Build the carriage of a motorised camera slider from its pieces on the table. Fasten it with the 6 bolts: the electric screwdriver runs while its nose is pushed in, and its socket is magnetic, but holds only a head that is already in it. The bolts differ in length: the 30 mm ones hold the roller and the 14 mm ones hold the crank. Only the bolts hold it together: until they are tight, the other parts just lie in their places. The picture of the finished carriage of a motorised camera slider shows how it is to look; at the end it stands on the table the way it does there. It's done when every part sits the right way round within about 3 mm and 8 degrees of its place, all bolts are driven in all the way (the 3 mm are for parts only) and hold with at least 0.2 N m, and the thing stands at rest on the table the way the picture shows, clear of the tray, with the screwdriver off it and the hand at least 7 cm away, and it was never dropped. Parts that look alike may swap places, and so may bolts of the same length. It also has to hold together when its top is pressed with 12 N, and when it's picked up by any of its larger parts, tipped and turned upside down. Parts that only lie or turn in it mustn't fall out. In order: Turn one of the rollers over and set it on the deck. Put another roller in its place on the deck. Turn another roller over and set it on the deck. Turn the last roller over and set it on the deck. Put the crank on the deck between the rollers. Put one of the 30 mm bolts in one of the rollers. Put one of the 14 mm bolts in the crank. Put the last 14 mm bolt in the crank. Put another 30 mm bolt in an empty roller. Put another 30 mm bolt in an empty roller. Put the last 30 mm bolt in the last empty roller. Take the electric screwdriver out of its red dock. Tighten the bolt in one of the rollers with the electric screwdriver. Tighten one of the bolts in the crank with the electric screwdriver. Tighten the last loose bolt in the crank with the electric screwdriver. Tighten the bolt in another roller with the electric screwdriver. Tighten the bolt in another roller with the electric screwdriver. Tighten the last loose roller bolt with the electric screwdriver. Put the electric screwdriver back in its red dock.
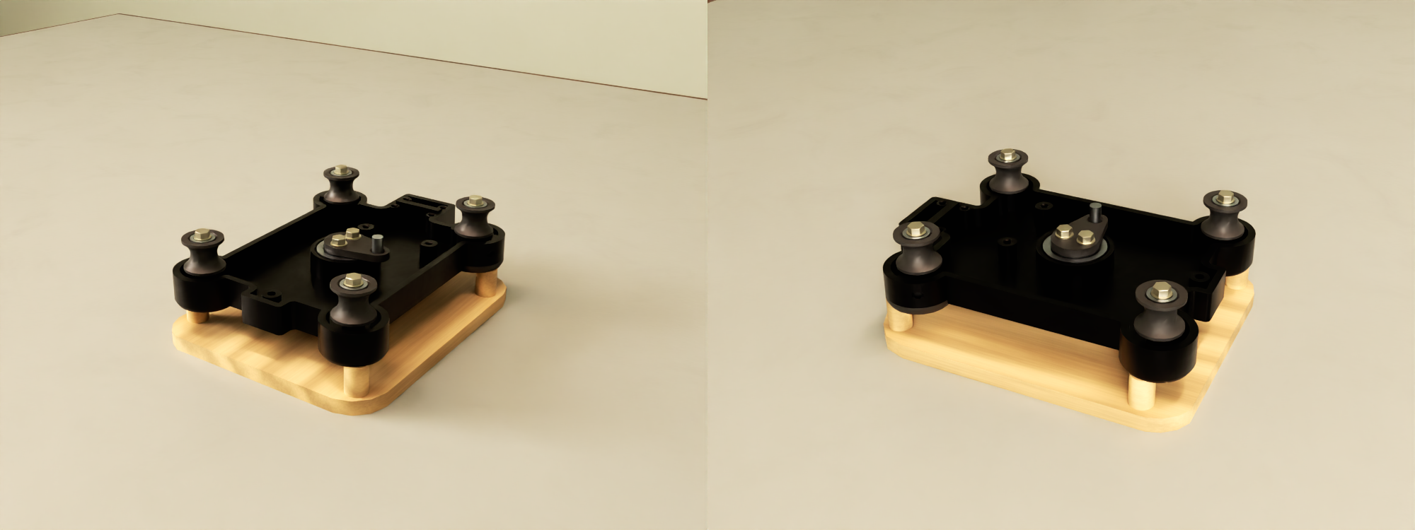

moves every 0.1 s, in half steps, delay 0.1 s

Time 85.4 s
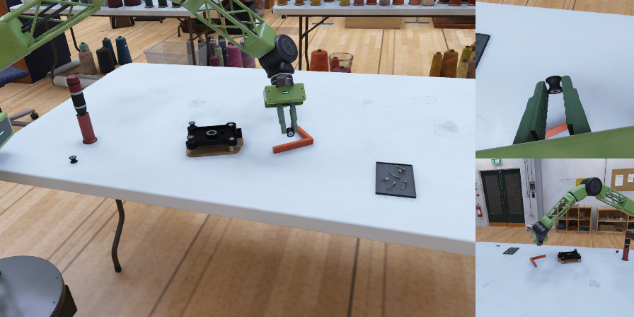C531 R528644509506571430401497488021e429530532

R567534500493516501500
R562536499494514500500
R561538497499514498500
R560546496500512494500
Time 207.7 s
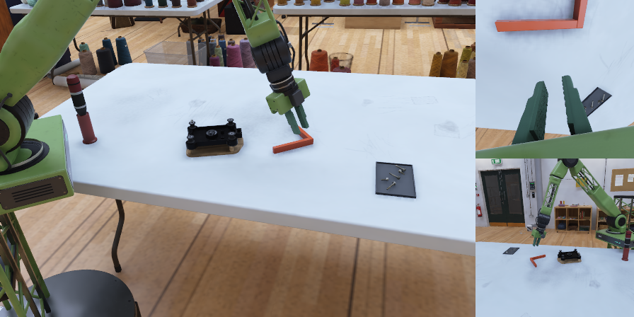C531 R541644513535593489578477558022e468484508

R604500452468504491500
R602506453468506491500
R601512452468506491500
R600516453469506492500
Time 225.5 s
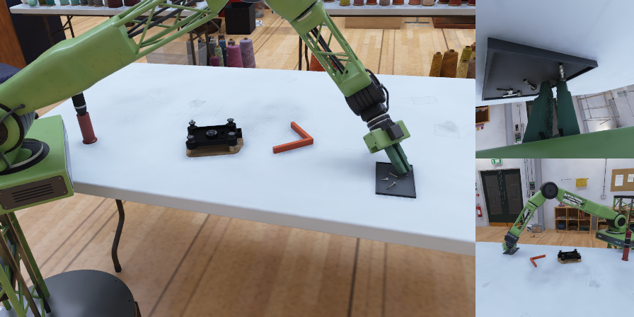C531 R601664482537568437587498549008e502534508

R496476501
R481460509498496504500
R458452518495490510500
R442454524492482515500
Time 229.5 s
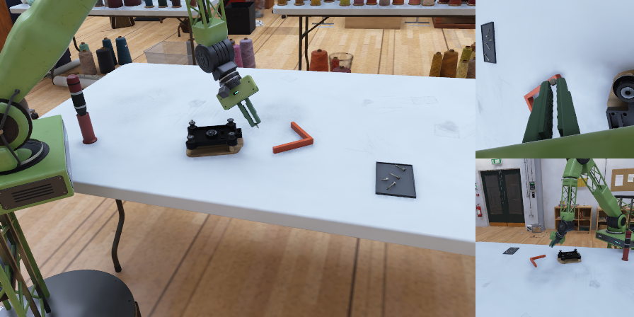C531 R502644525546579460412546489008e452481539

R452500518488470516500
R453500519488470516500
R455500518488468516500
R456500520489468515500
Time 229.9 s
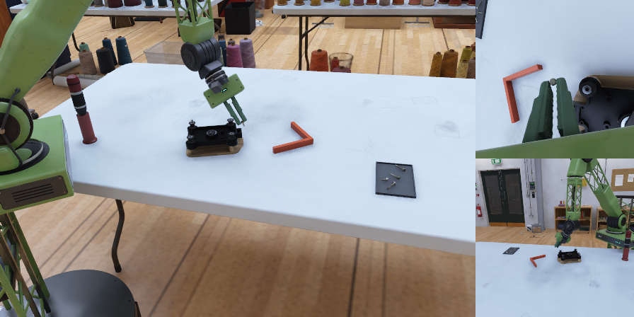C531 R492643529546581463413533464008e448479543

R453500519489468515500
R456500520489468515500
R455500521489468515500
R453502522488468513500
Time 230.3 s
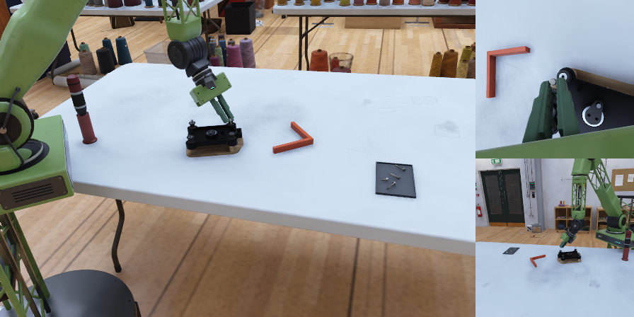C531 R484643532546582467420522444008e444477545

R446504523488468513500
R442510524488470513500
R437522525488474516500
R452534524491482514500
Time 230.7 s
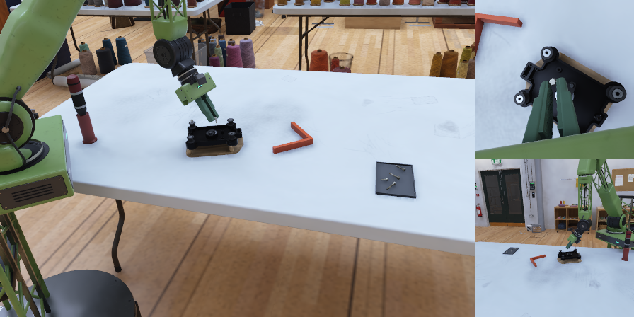C531 R472645537545584470434508425008e438476551

R476540513494492508500
R495532504
R498516501
hold
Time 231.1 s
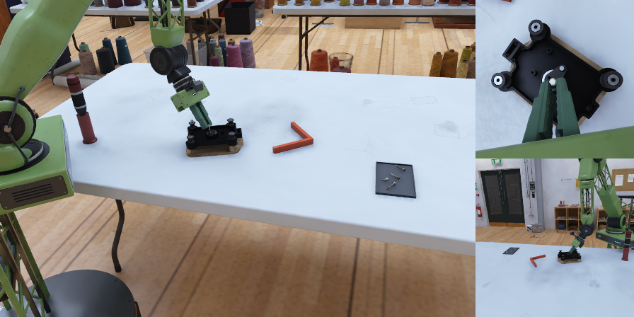C531 R467652540542585469438502421008e440483560

hold
hold
hold
R500500500500498500500
hold
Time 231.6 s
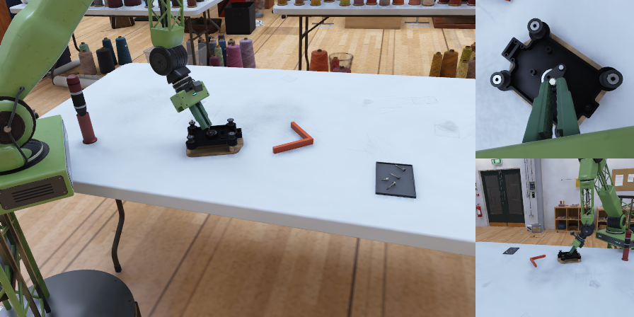C531 R467652540543585469438502421008e440483560

R502500499500500500500
hold
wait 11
R500502503
R500504503
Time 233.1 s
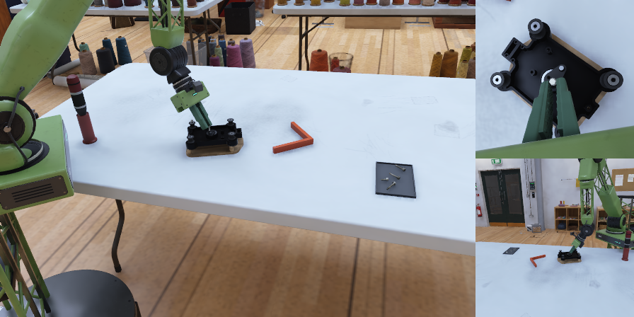C531 R467652540543585469439502421008e441483560

R501506502
hold
R500504500
hold
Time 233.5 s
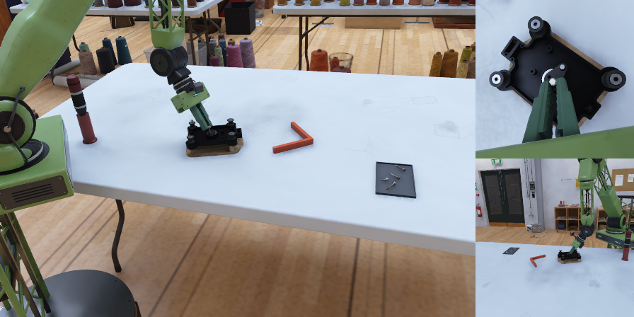C531 R467653540543585469439502421008e441484561

R500504500
R500504500
R500504500
R500504500
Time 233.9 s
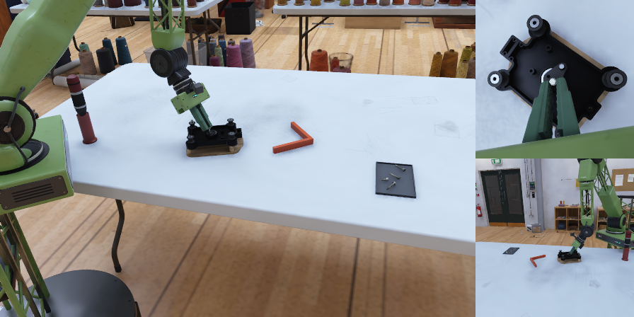C531 R467653540543585469439502421008e442485561

R500506500
R500506500
hold
hold
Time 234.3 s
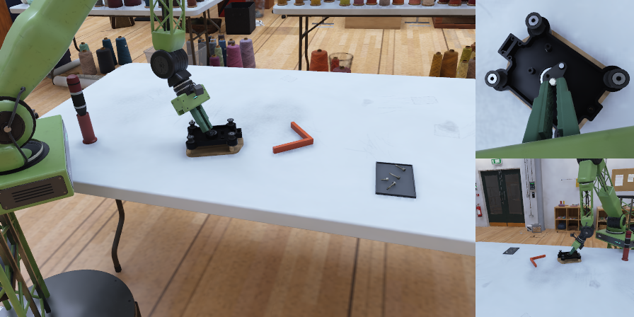C531 R467655540543585469439502421008e442486562

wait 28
R500500500500500500514
R500500500500500500505
hold
hold
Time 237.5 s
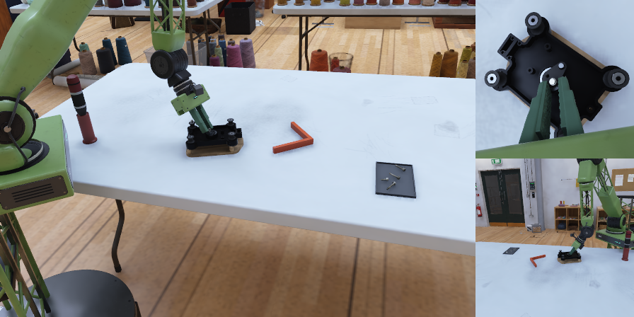C531 R467654540543585469439502421013e442486562

R498492501
R498476504
R503462503503504495503
R516454500508514488500
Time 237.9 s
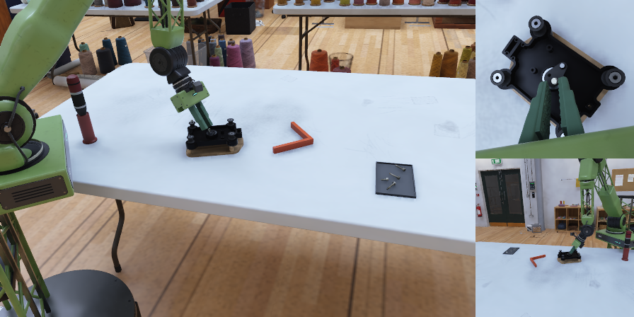C531 R467650541544585469438504422016e439481560

R526454499510524484500
R527466498511530482500
R524476497510530481500
R520480496510532481500
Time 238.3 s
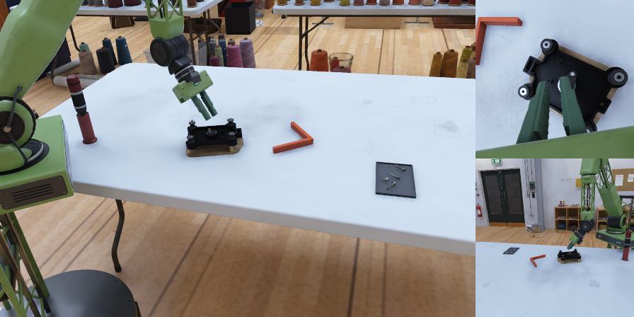C531 R472643540547582467426516434016e435476556

R519482497510532481500
R517484496508532482500
R517484496508532482500
R517484496510532481500
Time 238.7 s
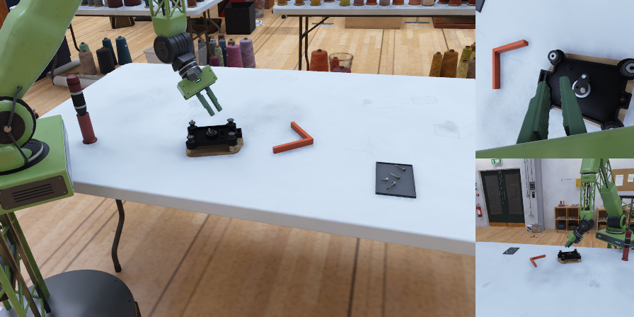C531 R476639540550578461416531455016e434476555

R519486494510532481500
R519488494510532481500
R519486494510532481500
R519488494509530479500
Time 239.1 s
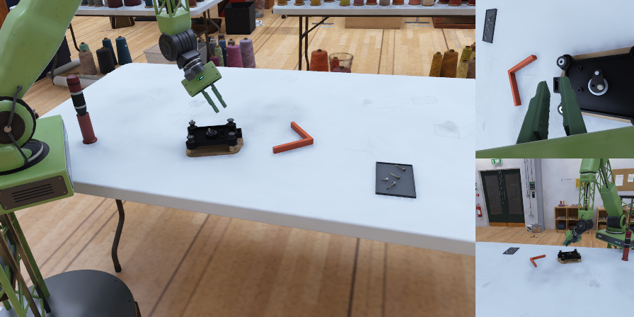C531 R480636539550574455414546479016e434476555

R519488494509530479500
R520490496510532481500
R522490494510532481500
R520492496508532482500
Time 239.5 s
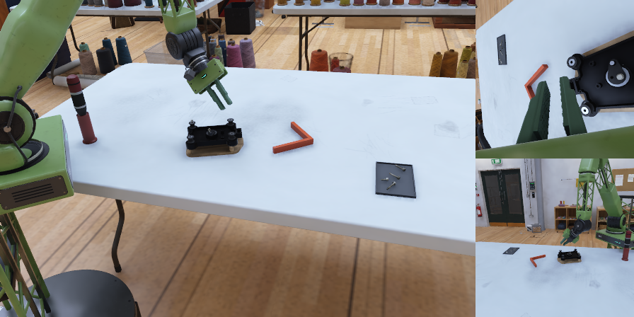C531 R484633537549569447421561506016e436477555

R520492496508532482500
R519492494509530479500
R522494494509530479500
R522494494509532479500
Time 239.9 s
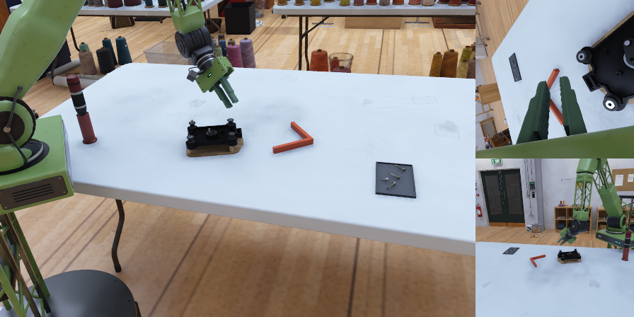C531 R489632536546566441434570528016e438478556

R522494494509532479500
R522496494509530479500
R522496494509530479500
R519496494507532481500
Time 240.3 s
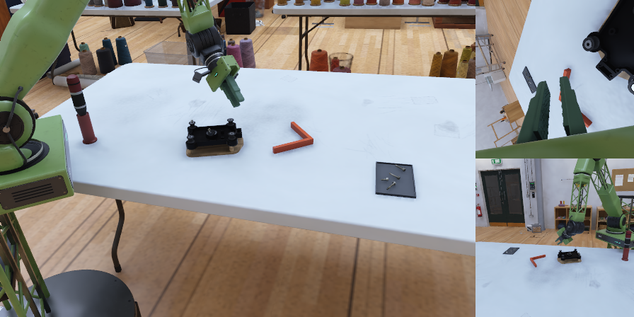C531 R493631535542564436452576544016e440480555

R519496497507532481500
R520498496507530481500
R519498494507530481500
R519498494509532479500
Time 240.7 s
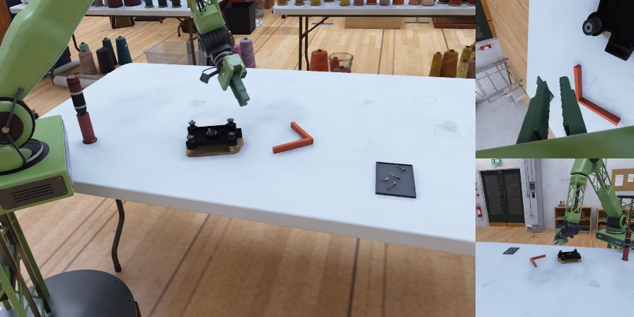C531 R497630535535562430475578557016e443482555

R520496496507532478500
R521496497506532479500
R519498497507532481500
R519500494507532481500
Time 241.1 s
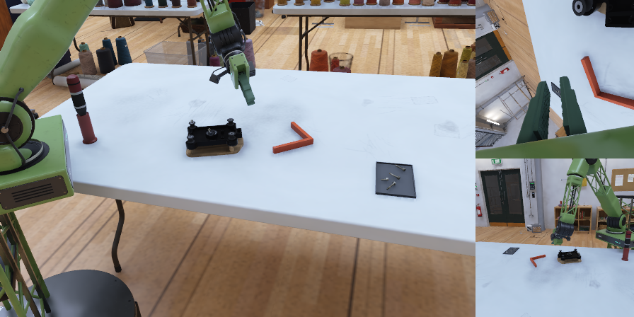C531 R502630534526561425506576565016e448485554

R519500494504532480500
R520502496504532480500
R520500496506532479500
R519498494506532479500
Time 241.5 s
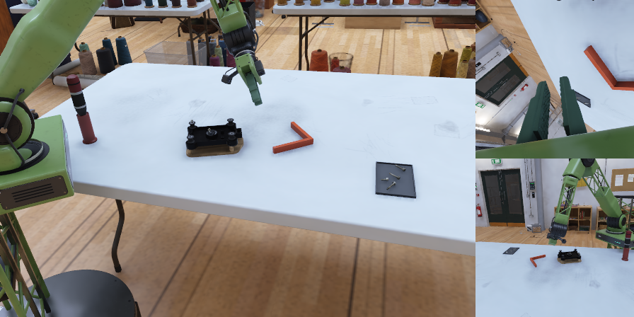C531 R506630533517561423533571563016e452488552

R519500494506532482500
R520500496506532482500
R519500497504532480500
R519500497503532482500
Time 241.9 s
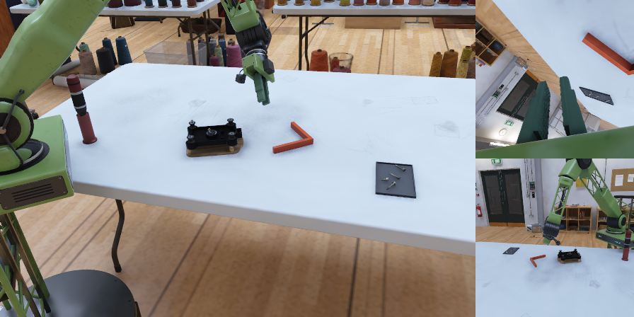C531 R510630532508562422554563556016e456490550

R521500497503532482500
R520500496503534482500
R519500497503534482500
R520502496503534482500
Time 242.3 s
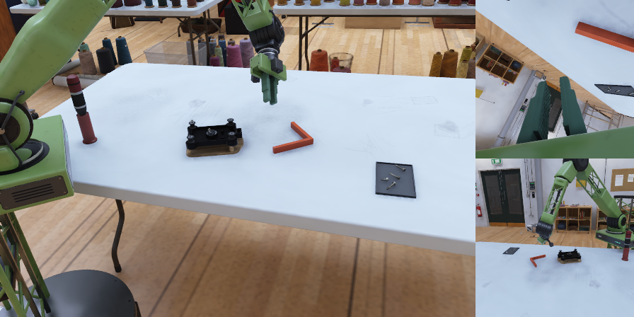C531 R515630531497563423575553541016e460493548

R520502496501534483500
R520502496502534485500
R520500496502534485500
R520502496501534483500
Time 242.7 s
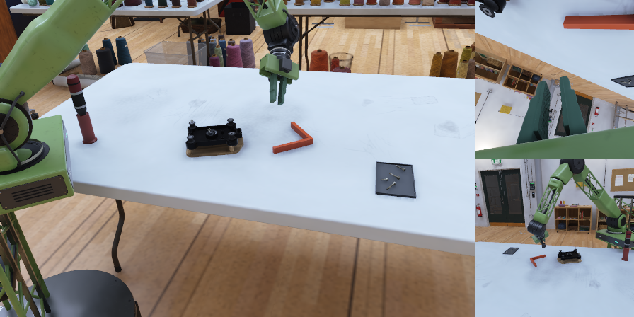C531 R520630530485566426590540518016e466497543

R519504497500534484500
R520506499501534486500
R521506497501536486500
R521504497499536487500
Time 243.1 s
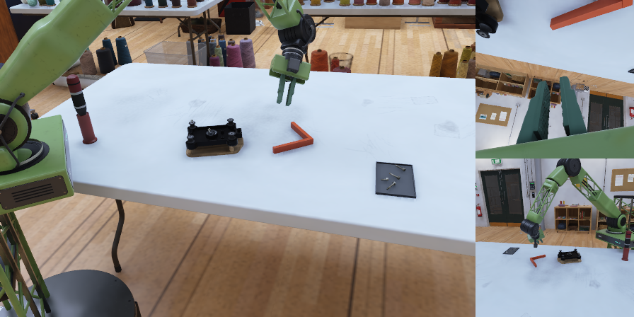C531 R523631529475568431595531496016e470499541

R520504499499536487500
R520506496499536487500
R520506496498536489500
R521506497498536489500
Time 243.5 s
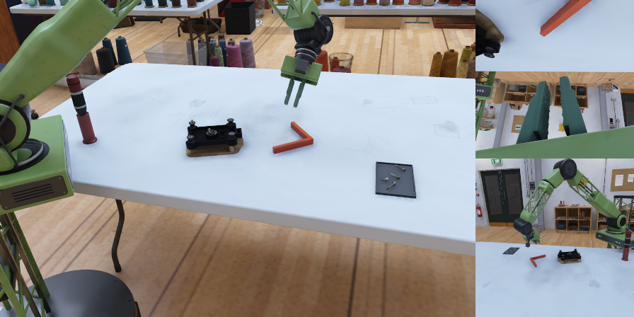C531 R528632529464571439593521470016e475503536

R521506497499536490500
R520508496498536491500
R520510499496538493500
R520508499496538493500
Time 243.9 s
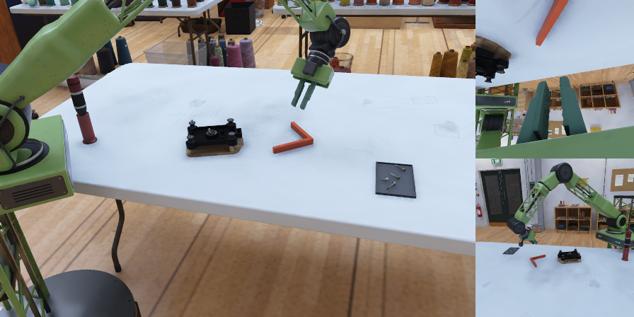C531 R532633528454572449583514445016e481508531

R520506499498538494500
R520508499498538494500
R521510497496538495500
R521510500496538498500
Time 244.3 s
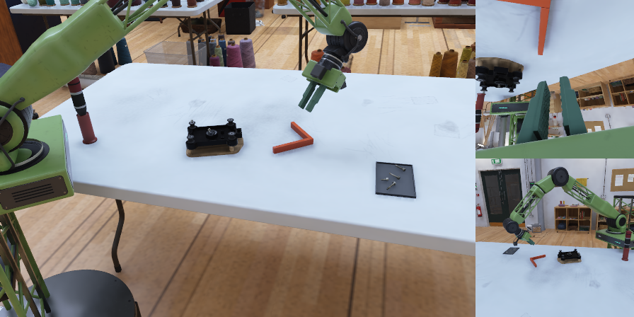C531 R537635528445574461564508424016e486513526

R521514500497538500500
R520514499496538501500
R520514499496536501500
R521518497494536502500
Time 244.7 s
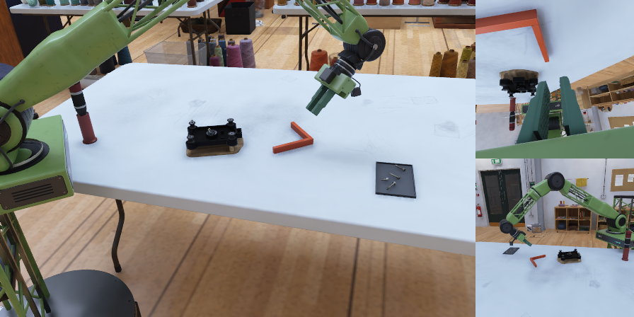C531 R541637527436573475540505409016e492520520

R520516499494538502500
R521518497494538505500
R524522497495536507500
R530528498495536507500
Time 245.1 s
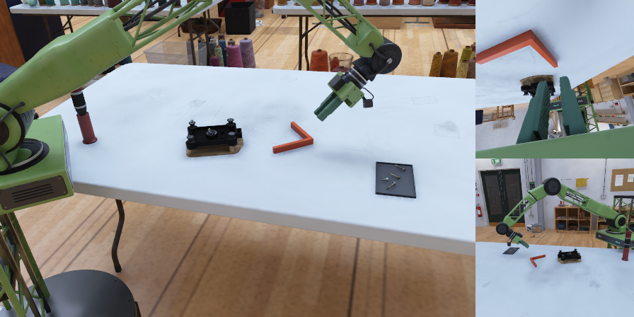C531 R547642527429570493511500401016e499530512

R531528497495530504500
R531526497498520501500
R524520497500510500500
R513510497
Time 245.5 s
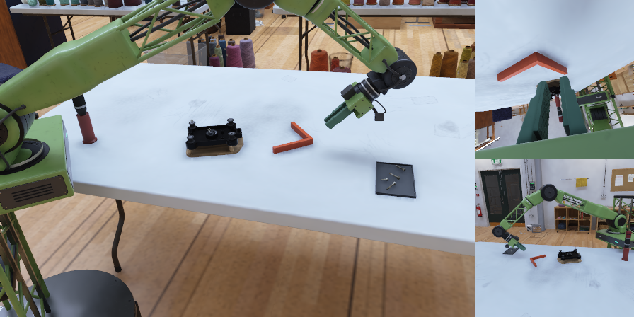C531 R552647526427568503495498400016e504538508

hold
hold
hold
hold
B502499498
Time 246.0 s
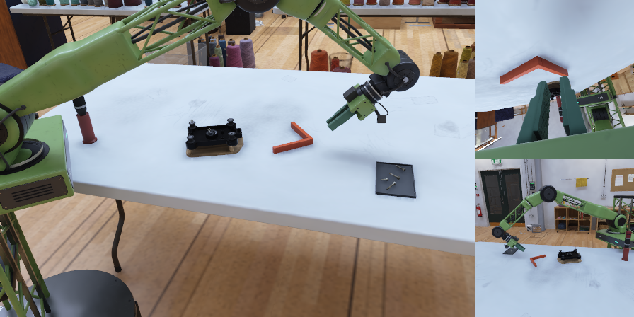C531 R553648526427568503494499400016e505540508

B509492487
B521482471
B533474457
B538471452
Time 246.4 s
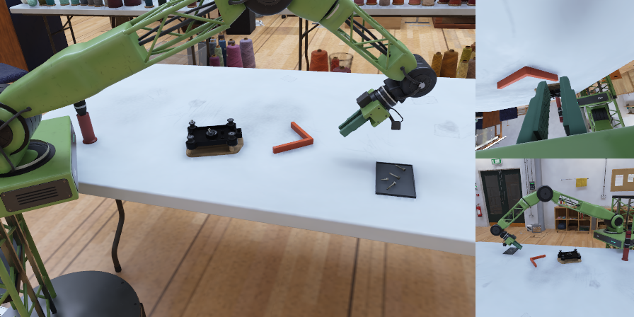C531 R563647511427568507489498401016e511540499

B535474456
B526483468
B512493485
hold
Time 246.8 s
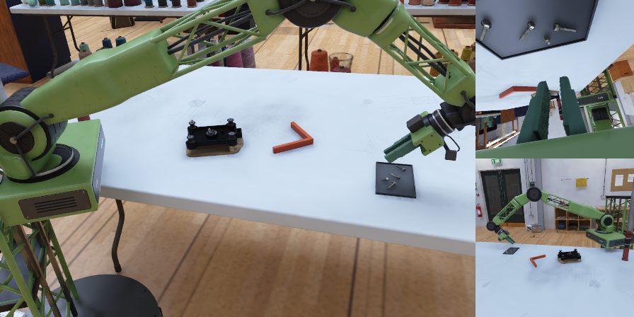C531 R582648479429568516477499403016e530540471

hold
hold
hold
hold
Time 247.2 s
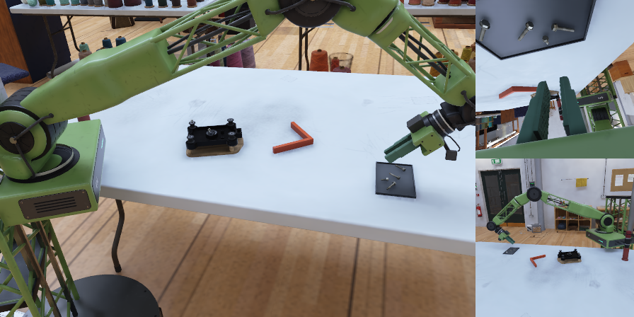C531 R581648480429568516477499403016e530540470

hold
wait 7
R500510500
R500522500
R501536502
